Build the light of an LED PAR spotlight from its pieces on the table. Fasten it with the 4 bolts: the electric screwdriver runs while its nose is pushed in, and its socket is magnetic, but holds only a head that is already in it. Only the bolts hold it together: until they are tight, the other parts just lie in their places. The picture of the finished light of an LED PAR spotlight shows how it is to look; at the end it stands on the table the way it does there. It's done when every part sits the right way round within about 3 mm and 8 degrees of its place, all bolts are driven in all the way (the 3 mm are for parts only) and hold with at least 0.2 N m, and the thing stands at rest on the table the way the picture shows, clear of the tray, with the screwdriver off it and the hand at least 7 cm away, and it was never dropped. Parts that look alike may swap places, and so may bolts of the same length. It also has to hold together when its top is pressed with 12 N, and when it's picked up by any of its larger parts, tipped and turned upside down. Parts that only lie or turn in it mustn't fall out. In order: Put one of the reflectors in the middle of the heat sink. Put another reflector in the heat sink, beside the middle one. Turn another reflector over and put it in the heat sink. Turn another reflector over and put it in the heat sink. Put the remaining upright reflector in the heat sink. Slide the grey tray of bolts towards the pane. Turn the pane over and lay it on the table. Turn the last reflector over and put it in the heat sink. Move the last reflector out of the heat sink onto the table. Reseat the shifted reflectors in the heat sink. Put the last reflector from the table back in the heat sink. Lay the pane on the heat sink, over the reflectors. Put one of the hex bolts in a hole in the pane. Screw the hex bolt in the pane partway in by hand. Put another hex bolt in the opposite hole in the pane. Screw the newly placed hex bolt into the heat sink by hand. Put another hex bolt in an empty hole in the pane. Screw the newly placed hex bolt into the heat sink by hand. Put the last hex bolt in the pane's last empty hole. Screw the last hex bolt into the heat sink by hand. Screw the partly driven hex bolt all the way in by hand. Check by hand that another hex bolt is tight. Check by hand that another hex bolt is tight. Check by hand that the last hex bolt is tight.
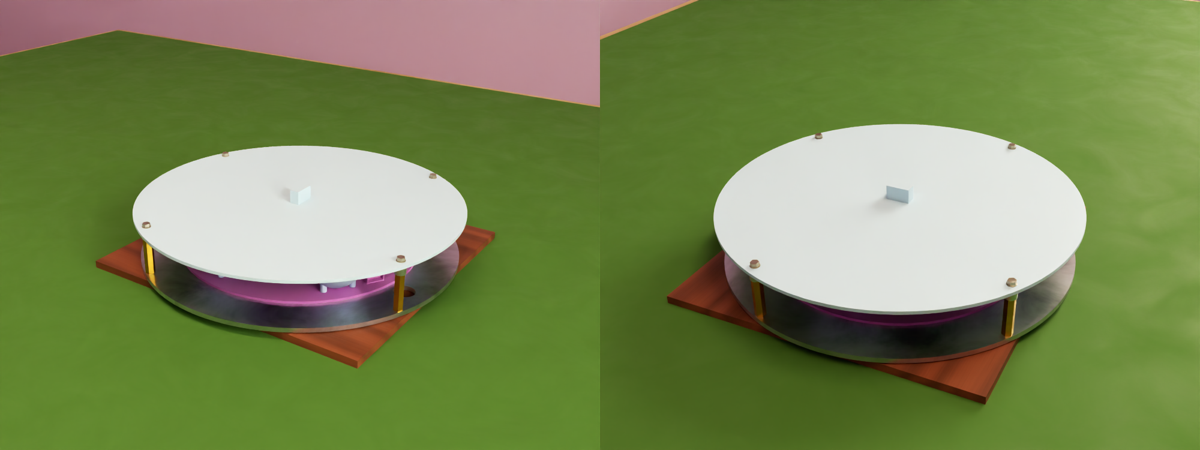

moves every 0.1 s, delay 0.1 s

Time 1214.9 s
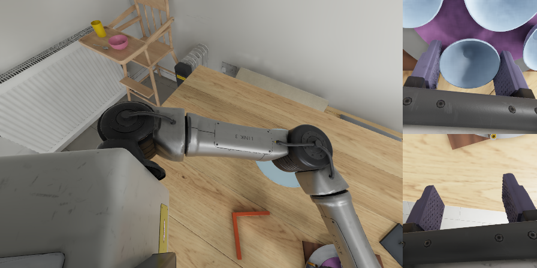C560 R579633162506598520597500476076e523582093 L592649208518598492472498404066e559584287

L500495500
L500497500
L500499500
L500499500
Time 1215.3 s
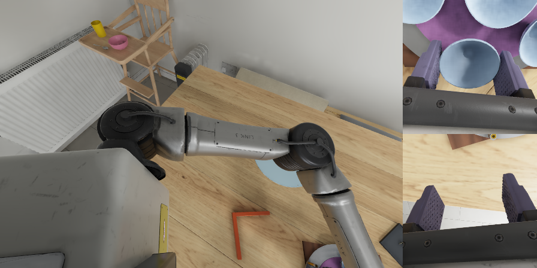C560 R579633162506598520597499476076e522582093 L592647208518598492472498404066e559583287

hold
hold
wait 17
L500500500502500498500
L499501500504500495500
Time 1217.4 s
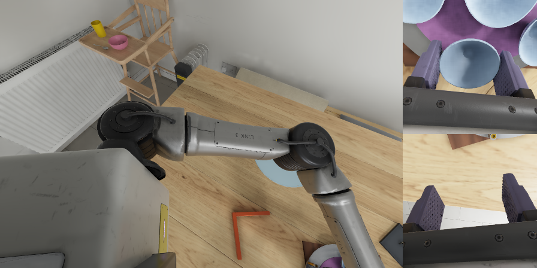C560 R579633162506598520597499476076e522582093 L592647208519598493472499404066e559583287

L498502500506500492500
L499502500506500491500
L500503500505500493500
L500503500
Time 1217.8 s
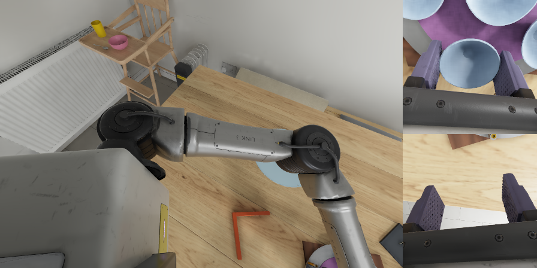C560 R579633162506598520597499476076e522582093 L592648208529596501472509404066e559581284

L499504501
L499504501
L500503500
L501502498
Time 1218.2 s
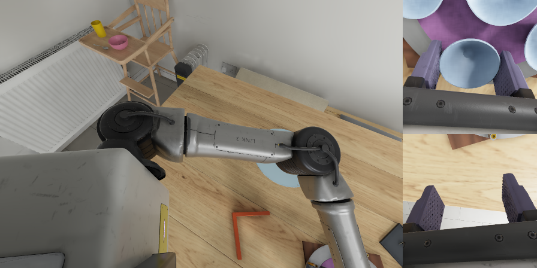C560 R579633162506598520597499476076e522582093 L592649209530595502472510405066e559582284

R500500500 L500502499
L498502500
L498502500
L498502498
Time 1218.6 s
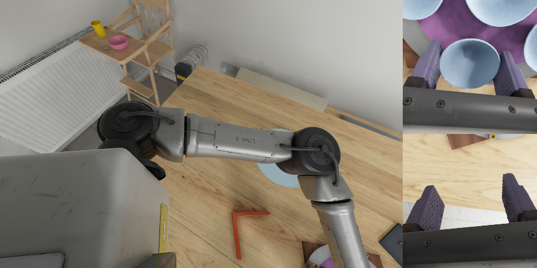C560 R580633162506598520597499476076e522583093 L592649208530595501472510404066e559582284

hold
L497502500
L497502500
L498502498
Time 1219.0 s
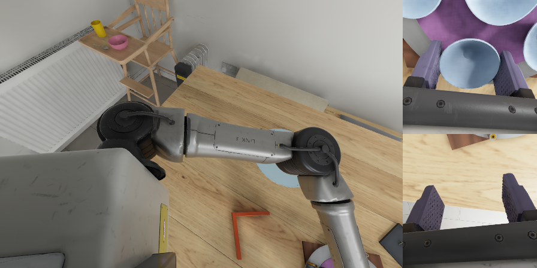C560 R580633162506598520597499476076e522583093 L591649208530595501472510404066e559582284

L498502498
L498502500
hold
L499503500499501502500
